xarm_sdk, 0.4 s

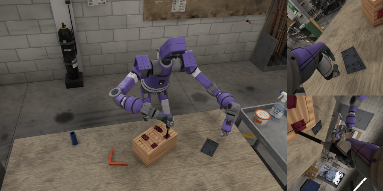R 634 -128 304, 90 28 -33, -33 94 -8, 0, tips 65 96 78, 21 30 72, 6 27 61, -11 24 59. L 629 286 131, 0 1 -100, -77 64 0, 7, tips 17 -31 107, 18 -62 108, 7 -43 74, -10 -40 66. Base. Camera 1487 -604 1386, -73 22 -64, 27 96 3
right.set_servo_cartesian([633.6, -127.5, 303.5, -166.8, 70.1, -148.5])
right.set_gripper_position(0)
right.move_thumb(64.9, 95.9, 78.3)
right.move_index(20.9, 29.6, 72.3)
right.move_middle(6.0, 27.2, 60.9)
right.move_ring(-11.4, 24.3, 58.7)
left.set_servo_cartesian([629.3, 285.7, 131.0, 179.8, 0.3, -130.0])
left.set_gripper_position(62)
left.move_thumb(17.4, -30.9, 106.6)
left.move_index(17.8, -62.4, 107.7)
left.move_middle(6.5, -43.5, 73.9)
left.move_ring(-9.7, -40.3, 65.6)
base.move(0.0, 0.0, 0.0)

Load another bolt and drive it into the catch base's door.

right.set_servo_cartesian([636.5, -126.6, 303.3, -167.0, 69.8, -148.7])
right.move_thumb(64.6, 95.2, 80.2)
right.move_index(21.2, 29.3, 66.7)
right.move_middle(5.4, 31.1, 58.8)
right.move_ring(-11.5, 27.2, 52.4)
left.set_servo_cartesian([629.3, 285.7, 131.1, 179.8, 0.3, -130.0])
left.set_gripper_position(66)
left.move_thumb(16.8, -30.3, 107.2)
left.move_index(18.2, -62.3, 107.6)
left.move_middle(6.5, -43.6, 73.3)
left.move_ring(-9.7, -40.3, 65.7)
base.move(-0.2, 0.0, 0.0)
